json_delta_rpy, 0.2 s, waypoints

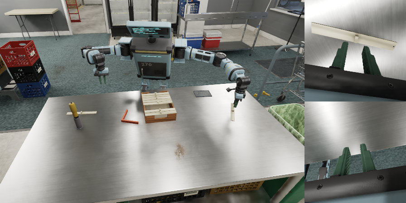R 409 -371 941, 1 -1 -100, 26 -97 1, 22. L 450 693 835, 0 0 -100, -98 22 0, 30. Base. Camera 1612 173 1681, -80 -9 -60, -11 99 0

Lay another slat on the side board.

{"right": {"rotation": {"roll": 0.1, "pitch": -0.1, "yaw": 0.0}}, "left": {"position": {"x": -1.1, "y": 0.9, "z": -29.3}, "grip": 0.19}, "base": {"forward": 0.1, "left": -0.1, "turn_left": 0.0}}
